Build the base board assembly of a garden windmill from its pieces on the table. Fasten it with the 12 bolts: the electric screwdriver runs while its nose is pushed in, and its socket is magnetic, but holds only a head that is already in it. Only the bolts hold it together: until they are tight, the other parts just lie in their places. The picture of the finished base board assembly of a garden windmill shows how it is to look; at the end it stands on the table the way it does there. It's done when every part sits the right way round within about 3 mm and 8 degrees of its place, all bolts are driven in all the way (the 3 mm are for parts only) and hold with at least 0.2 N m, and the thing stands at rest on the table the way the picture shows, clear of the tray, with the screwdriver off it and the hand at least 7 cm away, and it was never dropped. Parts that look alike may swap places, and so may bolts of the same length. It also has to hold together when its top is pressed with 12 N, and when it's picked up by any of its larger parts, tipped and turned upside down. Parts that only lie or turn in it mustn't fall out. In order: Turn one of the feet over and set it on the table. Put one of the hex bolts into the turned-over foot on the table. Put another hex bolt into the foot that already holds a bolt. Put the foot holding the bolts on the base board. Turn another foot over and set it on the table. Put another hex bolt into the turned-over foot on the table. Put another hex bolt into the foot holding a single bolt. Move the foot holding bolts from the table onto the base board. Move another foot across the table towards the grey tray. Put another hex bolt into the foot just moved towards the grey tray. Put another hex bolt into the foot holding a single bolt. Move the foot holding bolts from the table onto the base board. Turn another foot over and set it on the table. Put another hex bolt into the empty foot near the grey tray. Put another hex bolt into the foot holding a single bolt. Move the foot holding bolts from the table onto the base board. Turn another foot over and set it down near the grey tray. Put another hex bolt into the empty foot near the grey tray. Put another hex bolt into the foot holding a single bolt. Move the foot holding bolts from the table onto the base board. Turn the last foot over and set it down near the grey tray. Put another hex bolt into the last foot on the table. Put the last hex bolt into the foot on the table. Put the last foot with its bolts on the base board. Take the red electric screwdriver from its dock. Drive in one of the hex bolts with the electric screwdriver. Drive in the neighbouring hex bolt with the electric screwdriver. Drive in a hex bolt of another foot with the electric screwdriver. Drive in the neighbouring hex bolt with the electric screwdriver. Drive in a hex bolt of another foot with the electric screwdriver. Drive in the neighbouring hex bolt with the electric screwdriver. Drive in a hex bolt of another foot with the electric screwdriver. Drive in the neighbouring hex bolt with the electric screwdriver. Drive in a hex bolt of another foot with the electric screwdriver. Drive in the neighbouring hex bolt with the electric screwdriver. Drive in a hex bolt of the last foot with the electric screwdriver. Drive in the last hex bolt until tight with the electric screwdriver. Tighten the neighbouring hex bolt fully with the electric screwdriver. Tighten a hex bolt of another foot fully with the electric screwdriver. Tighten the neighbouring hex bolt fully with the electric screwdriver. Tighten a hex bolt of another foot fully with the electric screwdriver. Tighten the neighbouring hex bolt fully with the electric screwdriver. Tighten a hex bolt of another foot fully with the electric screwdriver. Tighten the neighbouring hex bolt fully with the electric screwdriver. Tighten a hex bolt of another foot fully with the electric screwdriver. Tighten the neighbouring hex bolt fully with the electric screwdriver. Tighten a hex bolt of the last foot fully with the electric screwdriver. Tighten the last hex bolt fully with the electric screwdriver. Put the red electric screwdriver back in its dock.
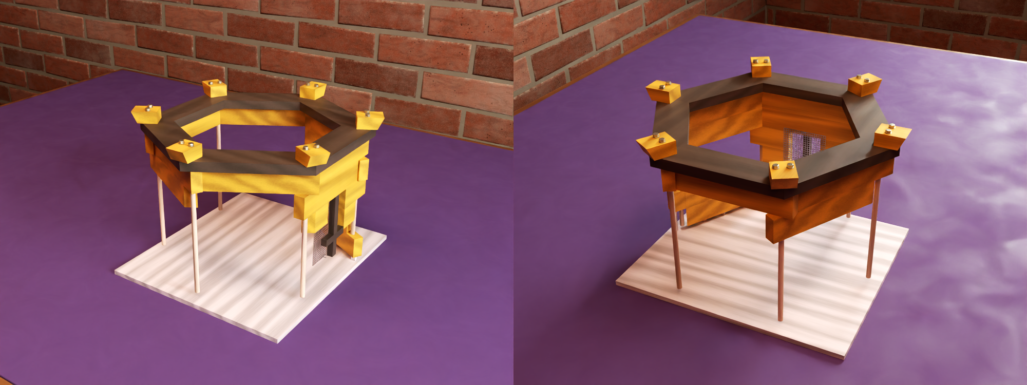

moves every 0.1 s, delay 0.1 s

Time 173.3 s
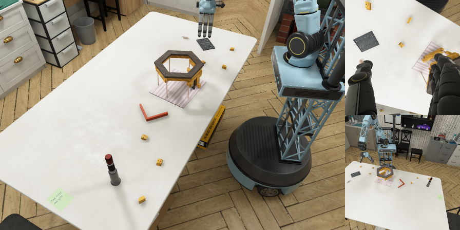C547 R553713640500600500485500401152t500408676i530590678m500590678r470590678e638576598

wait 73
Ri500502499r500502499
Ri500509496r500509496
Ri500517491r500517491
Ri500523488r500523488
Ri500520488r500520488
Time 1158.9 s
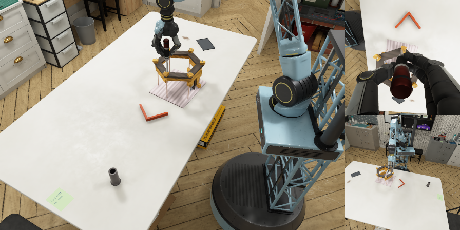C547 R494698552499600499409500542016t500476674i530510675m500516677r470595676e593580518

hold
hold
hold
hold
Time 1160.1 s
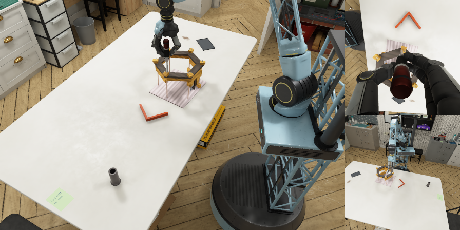C547 R494699552499600499409500542016t500476674i530510675m500516677r470595676e593580518

R500501500
R500502500
hold
R500502500t500520492
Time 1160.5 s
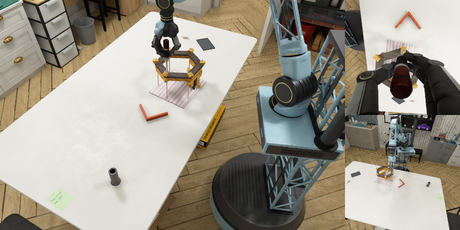C547 R493699551499600499409500542016t500476674i530510675m500516677r470595676e593580518

R500503500
R500503501
R500503501
R500503500
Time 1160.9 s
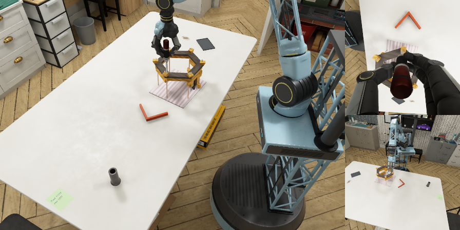C547 R493700552499600499409500542016t500476674i530510675m500516677r470595676e593580518

R501504500
hold
hold
R500503500
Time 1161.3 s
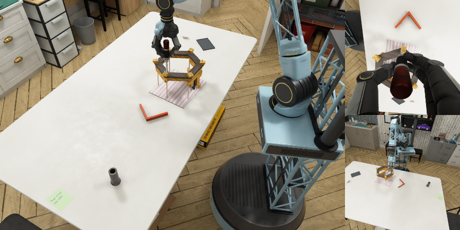C547 R494700552499600499409500542016t500476674i530510675m500516677r470595676e593580518

hold
hold
hold
hold
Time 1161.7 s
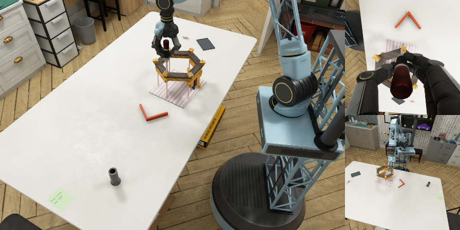C547 R494700552499600499409500542016t500476674i530510675m500516677r470595676e593580518

hold
hold
R500503500
hold
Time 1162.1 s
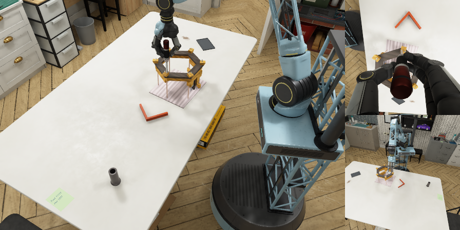C547 R494700552499600499409500542016t500476674i530510675m500516677r470595676e593581518

R500503499
hold
R500503499
R500504500
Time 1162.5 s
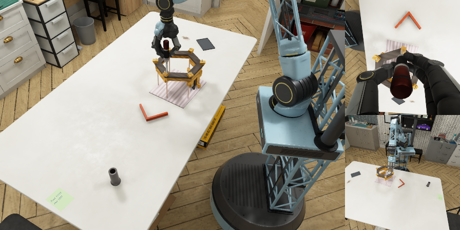C547 R493700551499600499409500542016t500476674i530510675m500516677r470595676e592581518

hold
hold
hold
hold
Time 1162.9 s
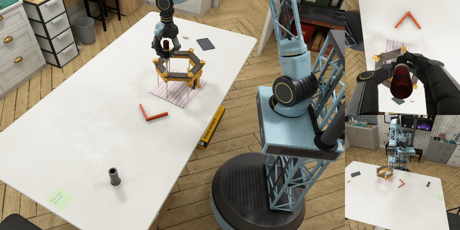C547 R493701552499600499409500542016t500476674i530510675m500516677r470595676e592581518

hold
hold
hold
hold
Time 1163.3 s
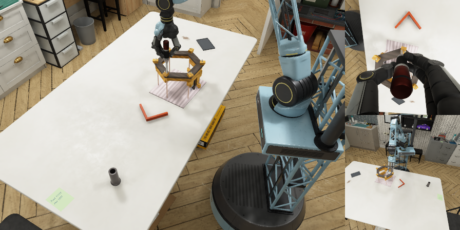C547 R493701552499600499409500542016t500476674i530510675m500516677r470595676e592581518

hold
hold
hold
hold
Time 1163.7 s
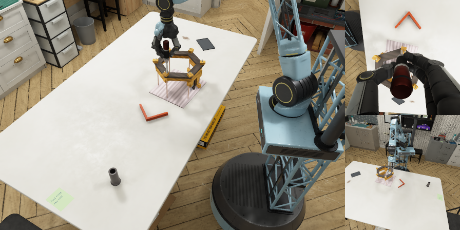C547 R493701552499600499409500542016t500476674i530510675m500516677r470595676e592581518

hold
hold
hold
hold
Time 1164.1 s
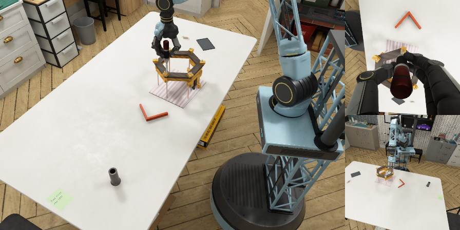C547 R493701552499600499409500542016t500476674i530510675m500516677r470595676e592581518

hold
hold
hold
hold
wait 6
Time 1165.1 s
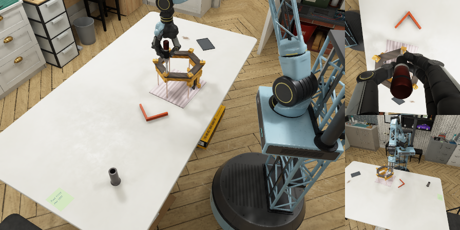C547 R493701552499600499409500542016t500476674i530510675m500516677r470595676e592581518

hold
hold
hold
hold
hold
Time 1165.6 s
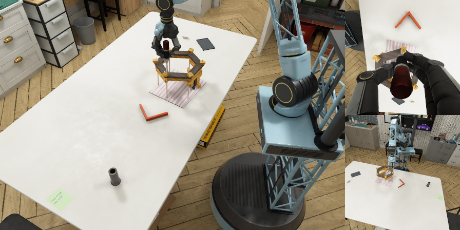C547 R493701552499600499409500542016t500476674i530510675m500516677r470595676e592581518

hold
hold
hold
hold
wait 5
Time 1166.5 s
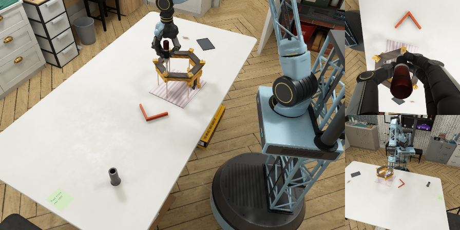C547 R493701552499600499409500542016t500476674i530510675m500516677r470595676e592581518

R501501500
R501497500
R500493501e502500502
R498488501
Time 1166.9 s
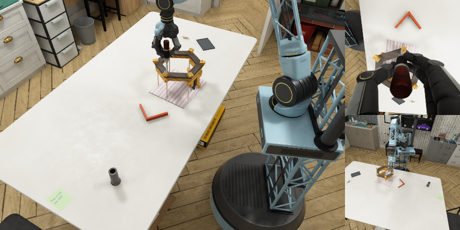C547 R494700552499600499409500542016t500476674i530510675m500516677r470595676e593580518

R496486503
R493491504499500501500
R493497506499500501500
R496499505
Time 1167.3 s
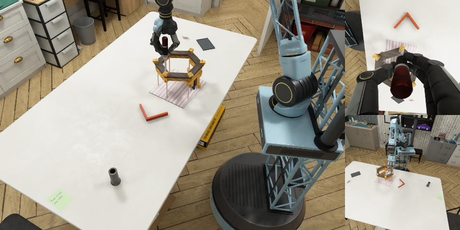C547 R491696553499600499409499542016t500476674i530510675m500516677r470595676e593581519

hold
hold
hold
hold
hold
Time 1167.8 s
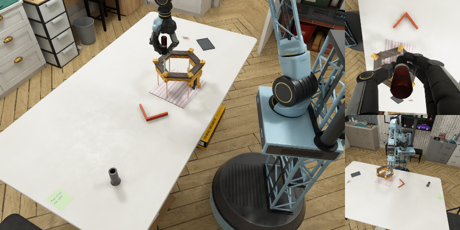C547 R491696554498600499409499542016t500476674i530510675m500516677r470595676e592581520

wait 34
R500500499
R501502499
R501503499501500500500
R501502500m500480491
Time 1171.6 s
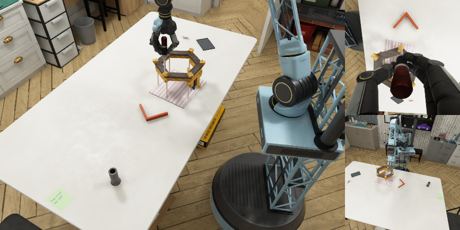C547 R491697554498600499409499542016t500476674i530510675m500516677r470595676e592581520

R500501500
R500501500
R500501500
R499501500
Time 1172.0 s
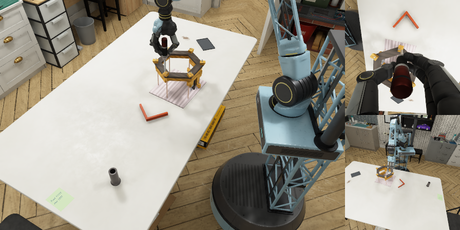C547 R491698554498600500409499542016t500476674i530510675m500516677r470595676e592581520

R499502500
R500502500
R501502500
R501502500
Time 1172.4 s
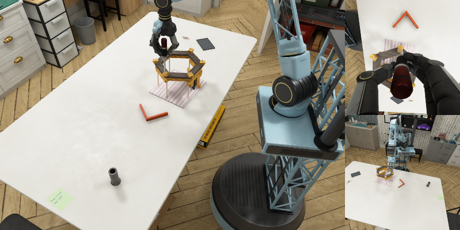C547 R491699554498600500409499542016t500476674i530510675m500516677r470595676e592581520

R500502501
hold
R501502500
R501503500
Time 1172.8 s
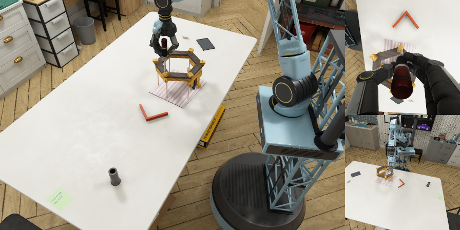C547 R491699554498600500409499542016t500476674i530510675m500516677r470595676e592582520

hold
R500503499
hold
R500503499
R500503500
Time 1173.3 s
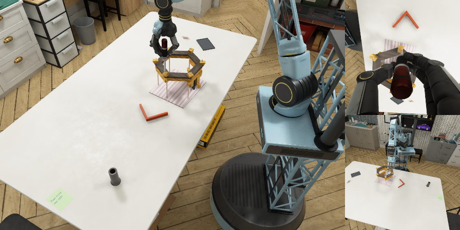C547 R491700554498600499409499542016t500476674i530510675m500516677r470595676e592582520

hold
R500503500
R500504500
hold
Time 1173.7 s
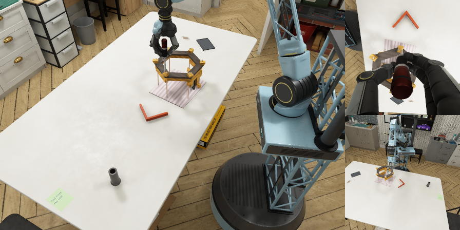C547 R491700554498600499409499542016t500476674i530510675m500516677r470595676e591582520

hold
hold
hold
hold
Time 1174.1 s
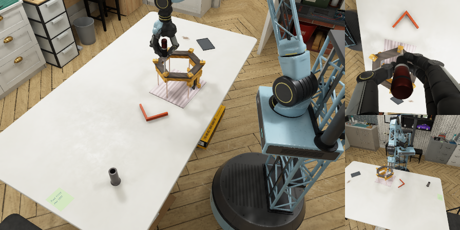C547 R491700554498600499409499542016t500476674i530510675m500516677r470595676e591582520

hold
R501504500
hold
hold
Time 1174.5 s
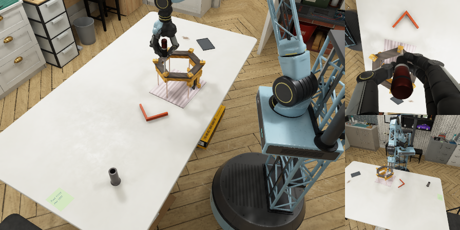C547 R491700554498600499409499542016t500476674i530510675m500516677r470595676e591582520

hold
hold
hold
hold
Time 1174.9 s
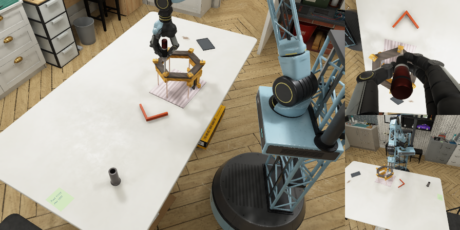C547 R491700554498600499409499542016t500476674i530510675m500516677r470595676e591582520

hold
hold
hold
hold
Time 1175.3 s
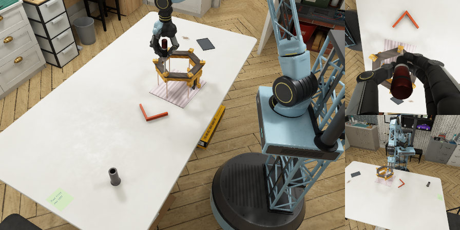C547 R491701554498600499409499542016t500476674i530510675m500516677r470595676e591582520

hold
hold
hold
hold
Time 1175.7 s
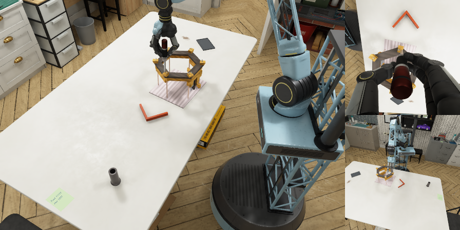C547 R491701554498600499409499542016t500476674i530510675m500516677r470595676e591582520

hold
hold
hold
hold
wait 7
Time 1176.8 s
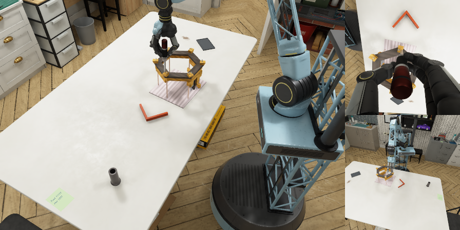C547 R491701554498600499409499542016t500476674i530510675m500516677r470595676e591582520

hold
hold
Ri500490496
hold
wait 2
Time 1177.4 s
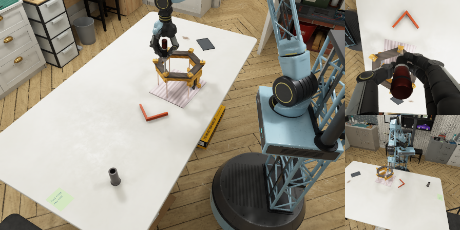C547 R491701554498600499409499542016t500476674i530510675m500516677r470595676e591582520

hold
hold
hold
hold
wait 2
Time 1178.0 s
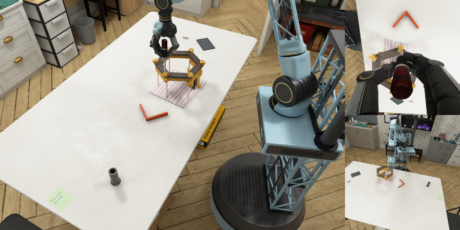C547 R491701554498600499409499542016t500476674i530510675m500516677r470595676e591582520

hold
hold
R500501500
R500496500
R499490501
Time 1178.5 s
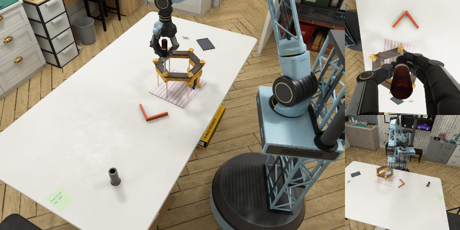C547 R491700554498600499409499542016t500476674i530510675m500516677r470595676e591582520

R497482507
R493478515i500489495
R486483528
R480491537e486519524
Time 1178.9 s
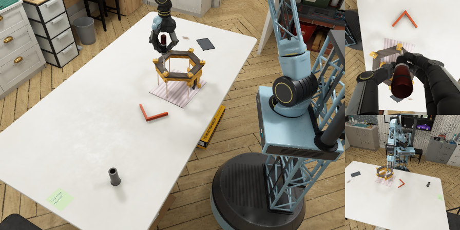C547 R490694557498600500409499542016t500476674i530510676m500516677r470595676e592582520

R478498542t500520491
R480501541
R483503533
R488505524
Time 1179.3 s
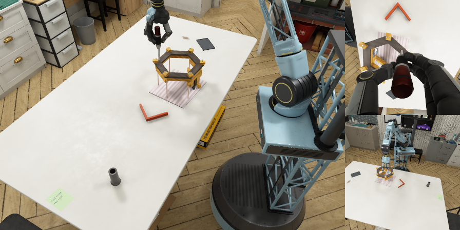C547 R482692573499600499409499542016t500477674i530510676m500516677r470595676e585591531

R492507515t500520492
R495507508
R498504503
hold
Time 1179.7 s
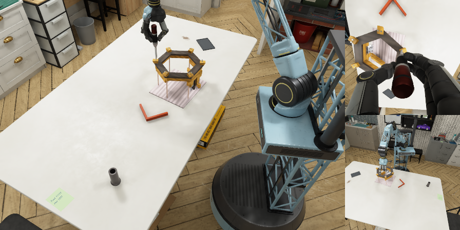C547 R478695581499600499409499542016t500477674i530510676m500516677r470595676e580596535

hold
hold
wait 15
Rm500480492
hold
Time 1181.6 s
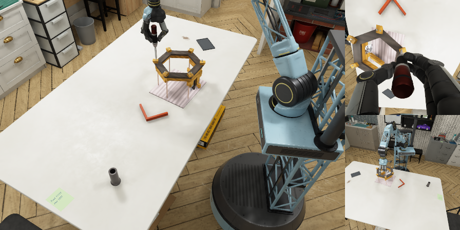C547 R478696581498600500409499542016t500477674i530510676m500516677r470595676e580596535

hold
hold
R500500500
R500502500500500501500
